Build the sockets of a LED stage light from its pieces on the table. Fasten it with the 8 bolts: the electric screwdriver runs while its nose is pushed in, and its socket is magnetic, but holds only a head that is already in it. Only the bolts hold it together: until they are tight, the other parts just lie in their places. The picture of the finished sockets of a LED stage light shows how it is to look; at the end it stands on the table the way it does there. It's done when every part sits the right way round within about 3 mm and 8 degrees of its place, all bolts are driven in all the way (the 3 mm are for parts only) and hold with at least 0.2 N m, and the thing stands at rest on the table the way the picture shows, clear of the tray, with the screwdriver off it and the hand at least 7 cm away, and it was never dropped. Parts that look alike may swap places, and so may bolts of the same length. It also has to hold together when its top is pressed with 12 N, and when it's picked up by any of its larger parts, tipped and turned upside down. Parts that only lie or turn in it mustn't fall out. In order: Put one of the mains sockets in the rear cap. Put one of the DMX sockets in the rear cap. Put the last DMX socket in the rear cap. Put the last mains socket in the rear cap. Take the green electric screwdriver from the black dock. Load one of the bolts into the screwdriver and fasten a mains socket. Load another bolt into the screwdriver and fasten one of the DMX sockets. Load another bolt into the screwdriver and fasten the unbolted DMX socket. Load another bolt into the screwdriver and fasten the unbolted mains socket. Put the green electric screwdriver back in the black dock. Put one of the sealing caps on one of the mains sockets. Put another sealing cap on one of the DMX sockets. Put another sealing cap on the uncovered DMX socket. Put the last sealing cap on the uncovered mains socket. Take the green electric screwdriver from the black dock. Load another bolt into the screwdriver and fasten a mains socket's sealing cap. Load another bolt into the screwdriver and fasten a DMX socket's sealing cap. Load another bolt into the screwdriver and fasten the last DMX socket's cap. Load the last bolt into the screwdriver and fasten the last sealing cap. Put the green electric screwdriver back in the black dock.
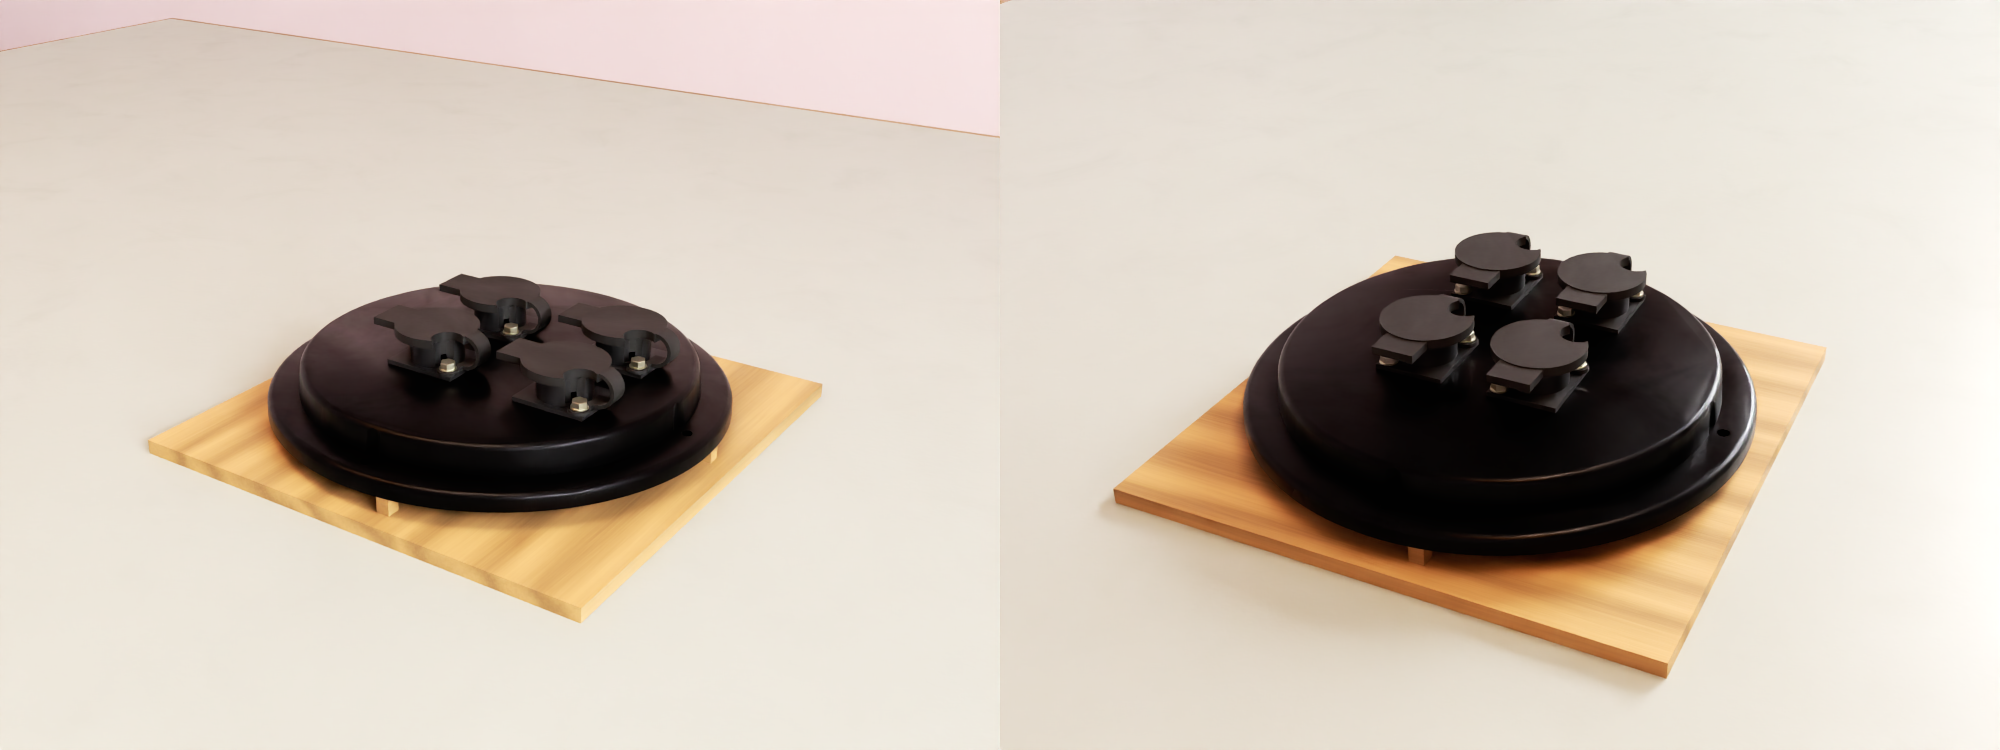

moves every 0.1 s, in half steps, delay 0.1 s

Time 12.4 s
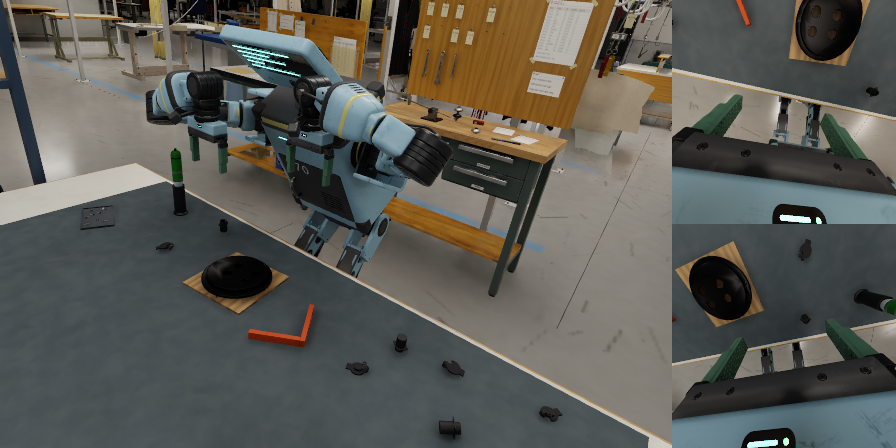C528 R420610529500600500422500562110e371585581 L490602503500600500422500563110e550567460

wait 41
R500492500e503504494 L500492500e493504496
R500476500 L500478500e486504495
R500462500499500501500 L500462500499500501500e484492496
R501450501 L501450501
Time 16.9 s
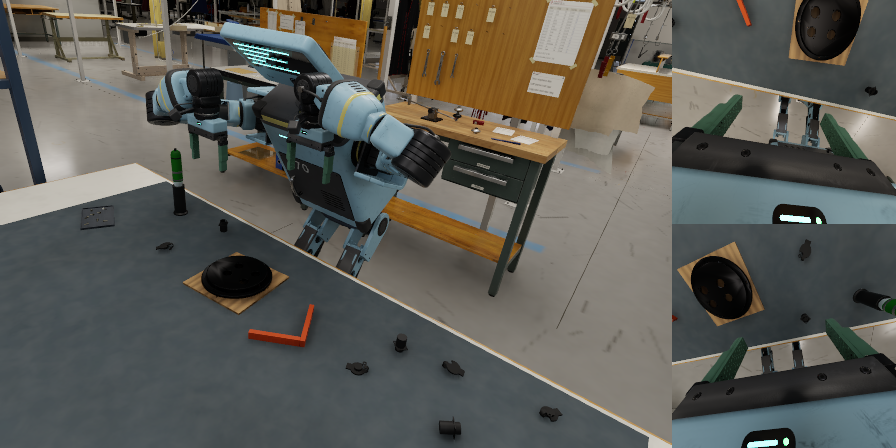C528 R420606529500600500422500562110e372582580 L490598503500600500422500563110e548567460

R501444501e510456501 L501446501e489468501
R501450501e510456504 L501450501
R499458499e509458508 L499460499e492472500
R499482499501500499500 L499480499501500499500
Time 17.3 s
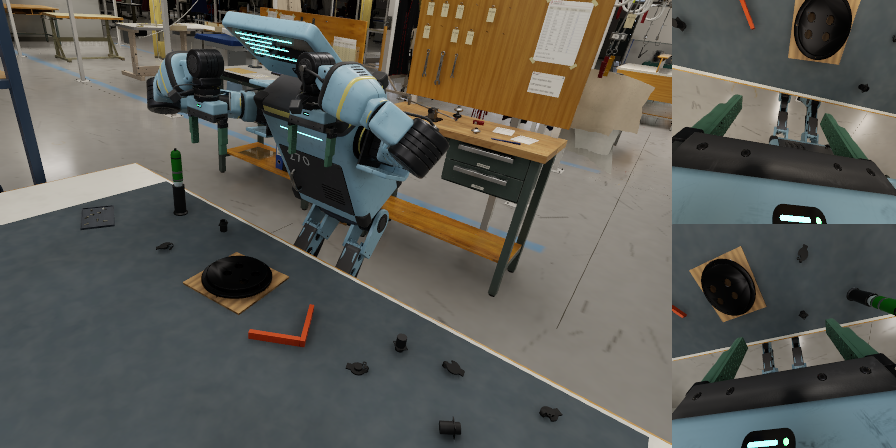C528 R420594529499600499422500562110e374573581 L490586503500600499422500563110e547560460

R499500499 L499496499e488510495
Re503504503 L499502499
L499500499500500500500
hold
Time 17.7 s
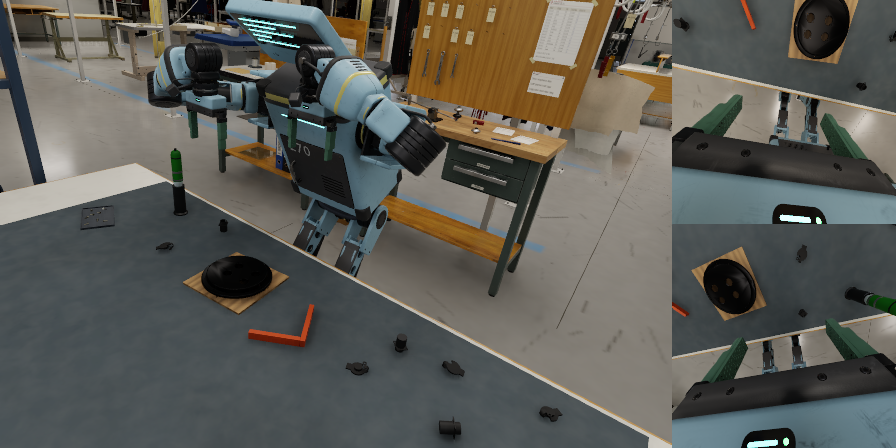C528 R420593529500600500422500562110e374572581 L490585503500600500422500563110e546561460

hold
hold
hold
R503500500501502499500
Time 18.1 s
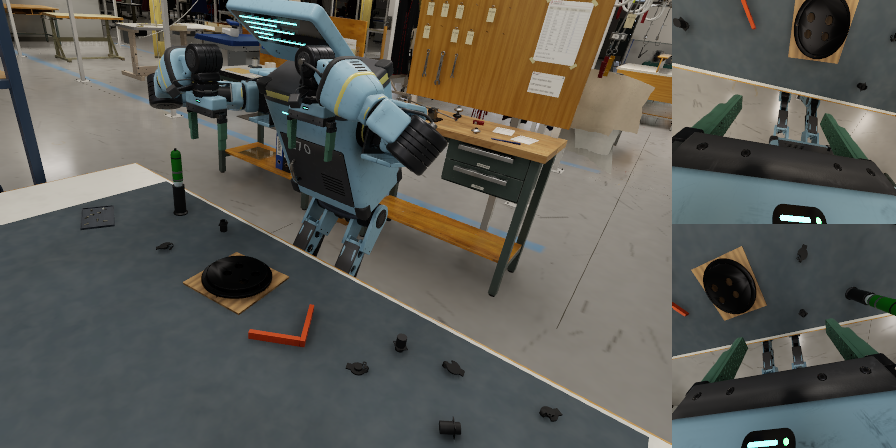C528 R420593529500600500422500562110e374573581 L490585503500600500422500563110e546561460

R504500501501502496500
R509502502501504493500
R514502505502508491500e497498506
R519502506502510489500 Le496506499
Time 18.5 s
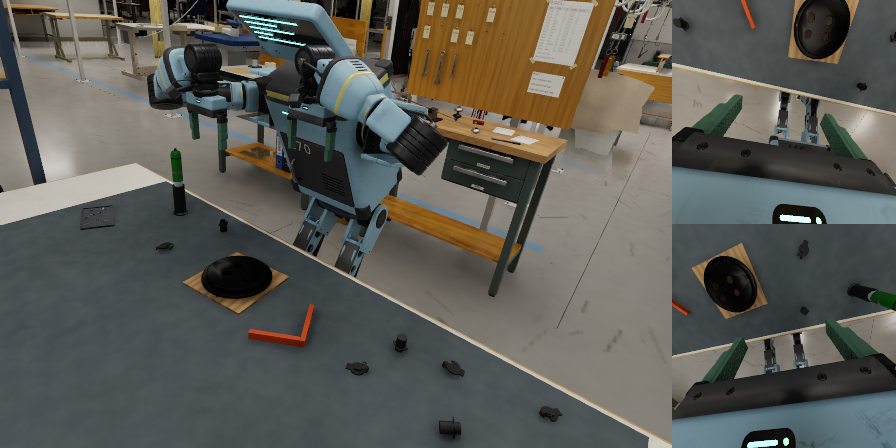C528 R421594529504600501424502564110e374573582 L490585503500600500422500563110e546561460

R522500509504512484500e496498507
R526502510506514481500
R530498511508518480500e496498510
R536498514510522477500
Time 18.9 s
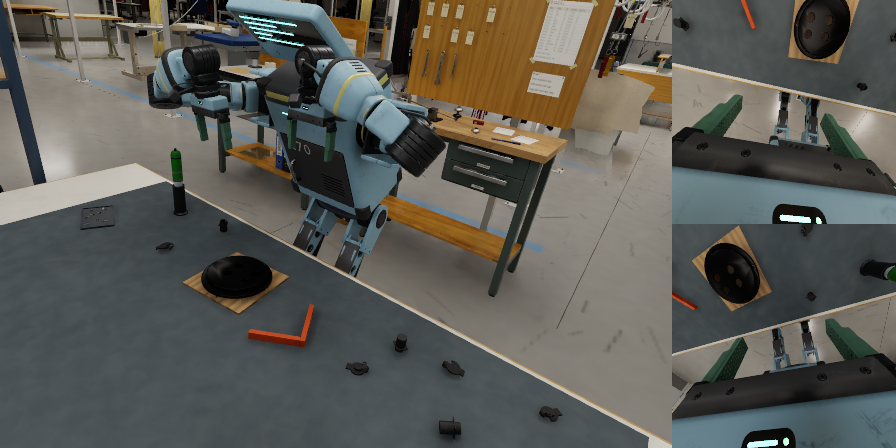C528 R426594531516599503431509572110e373573583 L490585503500600500422500563110e545561460

R539496514513524474500e494502513
R542494517516526471500
R543484518518528468500e494502516
R548478519521532465500
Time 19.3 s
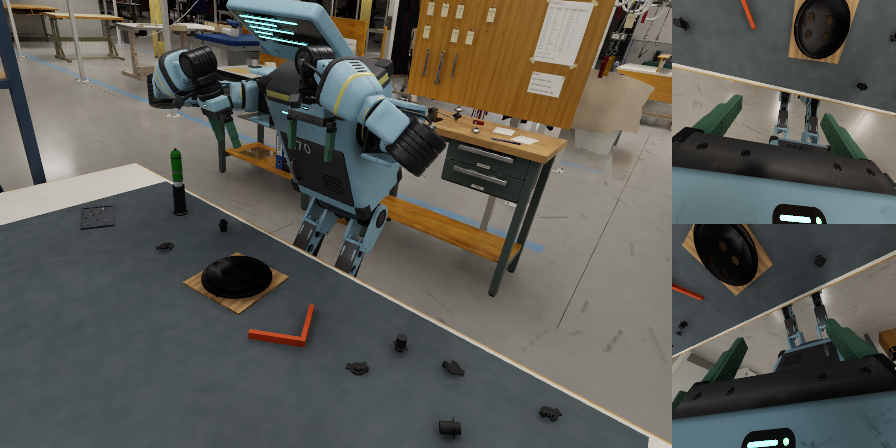C528 R435593535537593509449513585110e372574586 L490585503500600500422500563110e545561460

R548474519527534465500e491504519
R549468518532536462500e491502519
R547458516536538460500
R546450515542538460500e492506520
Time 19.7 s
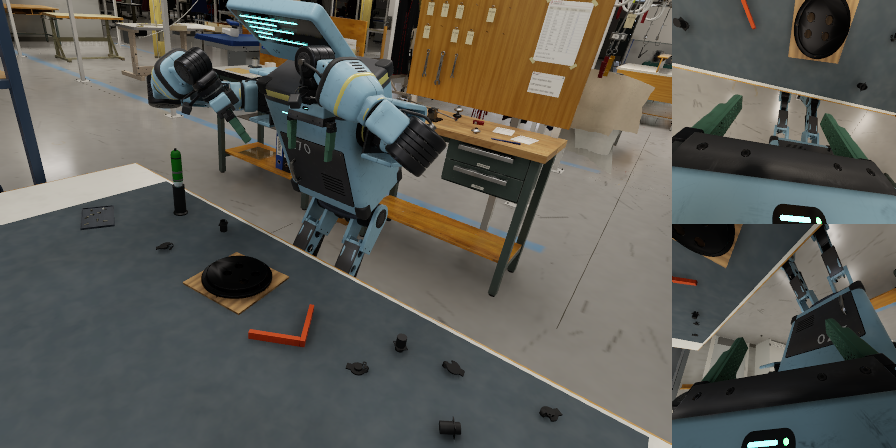C528 R446586538564576513477503597110e370575590 L490585503500600500422500563110e545561460

R542442511549540458500
R536434505556542456500e491504524
R528428499562540453500
R521422492567538453500e493506526
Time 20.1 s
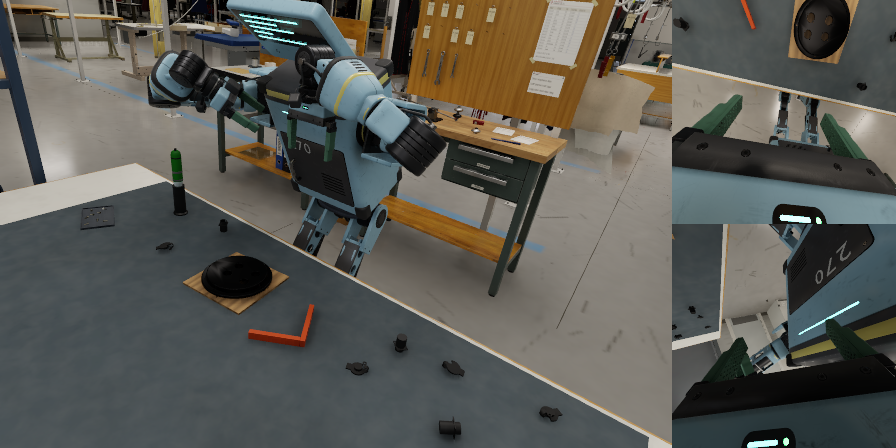C528 R455573540588545513503467594110e368576595 L490586503500600500422500563110e545562460

R511418485573536453500
R498416476578534450500
R486418465584532447500e491506527
R473420456588528445500
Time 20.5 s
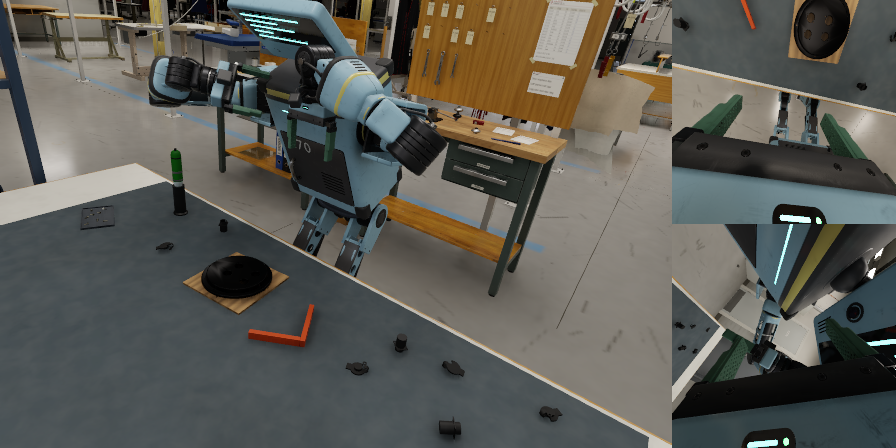C528 R456554536600505502503419558110e367577601 L490585503500600500422500563110e545561460

R461426448589526444500
R446434440592522441500
R433450431595520435500e496502531
R420466424595518432500
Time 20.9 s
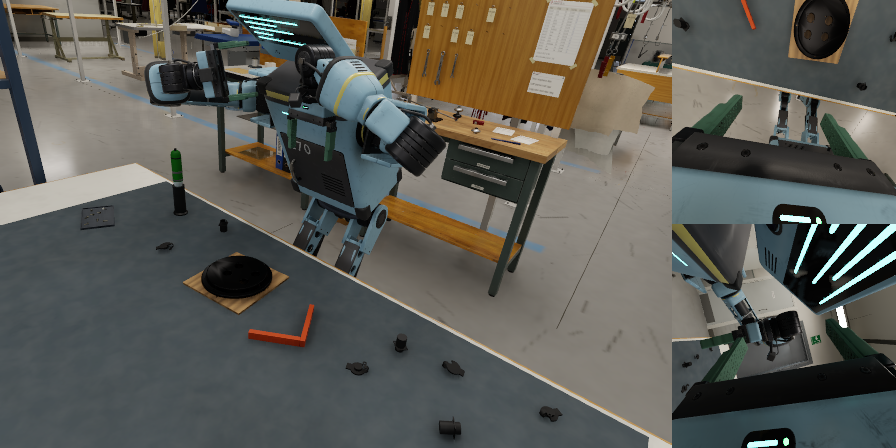C528 R446539524591469473467406495110e366578607 L490585503500600500422500563110e545561460

R412484422593518431500
R404506421593518428500
R400526425590518425500
R401548431587520425500
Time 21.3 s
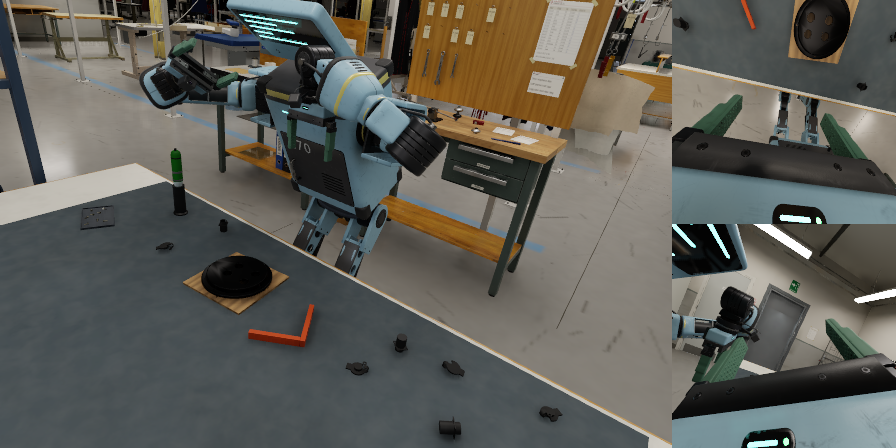C528 R426537507564460435424459450110e365578614 L490585503500600500422500563110e545561460

R404568442585520428500
R412584457582520431500
R422594472579522437500e500494524
R434602489575522444500e500500521
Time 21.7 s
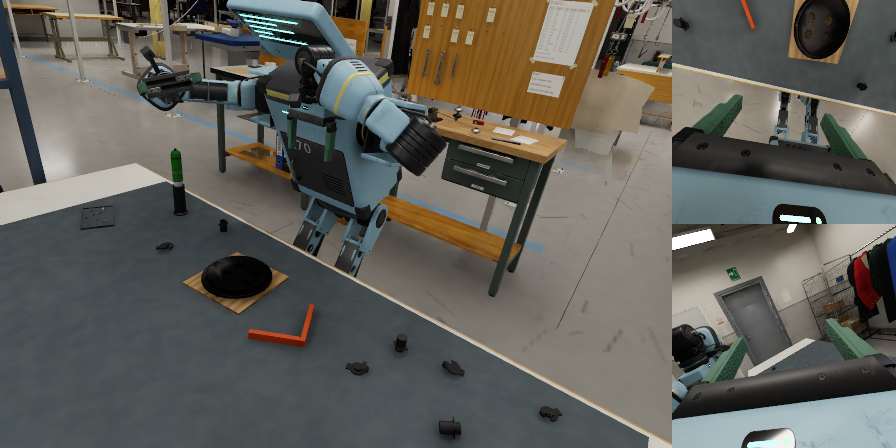C528 R405553495535484408415537462110e365577619 L490585503500600500422500563110e545561460

R448606504570522453500
R458600516565522462500
R467592527561518472500
R476586538559512483500
